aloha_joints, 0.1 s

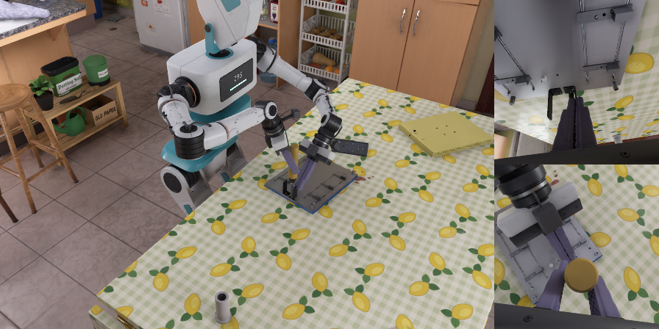R joints 99 41 -97 124 -103 69 -132, 436 -72 158, 32 25 -91, 62 -79 0, 31. L joints 55 24 -64 90 88 -68 133, 447 -52 59, -11 -65 -75, 99 -16 0, 1. Torso joints 316. Base. Camera 1045 -1211 1153, -46 65 -61, 82 57 -2
[0.959, 0.426, -1.118, 1.564, 1.533, -1.194, 2.315, 0.01, 1.721, 0.721, -1.690, 2.168, -1.800, 1.198, -2.304, 0.24, 0.316, 0.000, 0.000, 0.000]

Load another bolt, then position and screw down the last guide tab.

[0.959, 0.424, -1.119, 1.562, 1.531, -1.194, 2.315, 0.00, 1.709, 0.721, -1.697, 2.165, -1.815, 1.188, -2.303, 0.00, 0.316, 0.000, 0.000, 0.000]
